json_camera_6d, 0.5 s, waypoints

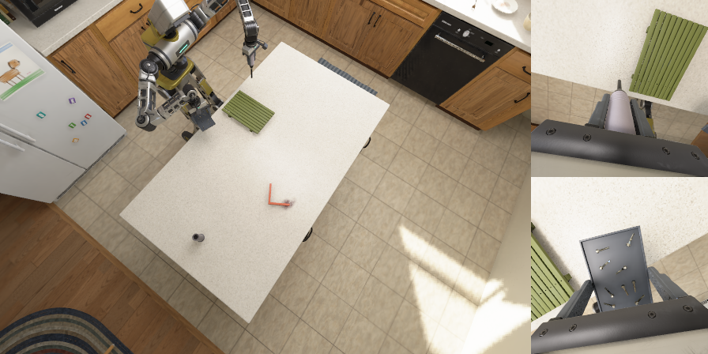R -392 -367 1373, 6 43 90, -81 55 -20, 96. L -85 -708 1347, -4 30 95, -56 79 -27, 34. Base. Camera 1364, 4 -30 -95
{"right": {"position": [-0.392, -0.367, 1.373], "rotation": [0.580, 0.719, -0.383, -0.812, 0.547, -0.204], "gripper": 0.096}, "left": {"position": [-0.085, -0.708, 1.347], "rotation": [0.829, 0.543, -0.135, -0.558, 0.786, -0.265], "gripper": 0.034}, "base": [0.000, 0.000, 0.000]}

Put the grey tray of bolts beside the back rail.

{"right": {"position": [-0.372, -0.378, 1.374], "rotation": [0.617, 0.694, -0.373, -0.784, 0.582, -0.215], "gripper": 0.086}, "left": {"position": [-0.082, -0.734, 1.353], "rotation": [0.855, 0.505, -0.122, -0.518, 0.811, -0.272], "gripper": 0.024}, "base": [0.000, 0.000, -0.019]}
